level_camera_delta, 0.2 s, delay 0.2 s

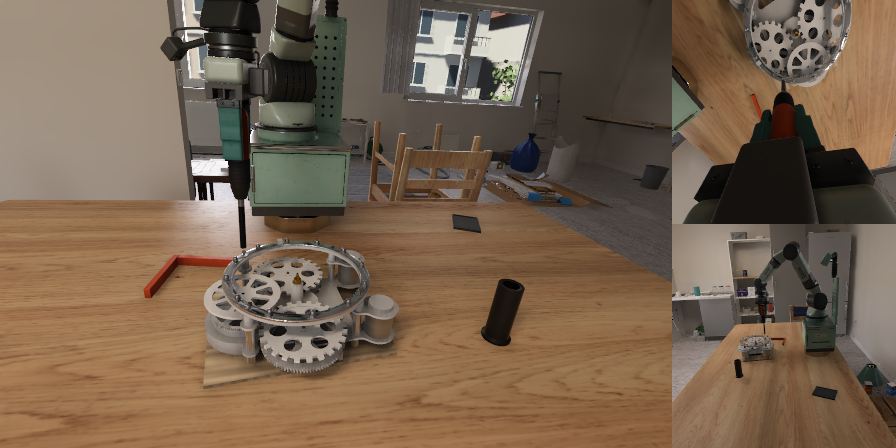R -143 110 520, 0 100 0, -1 0 -100, 33. Camera 1158, 2 40 92, 100 -6 0

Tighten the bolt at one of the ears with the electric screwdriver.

R501503501500500500467
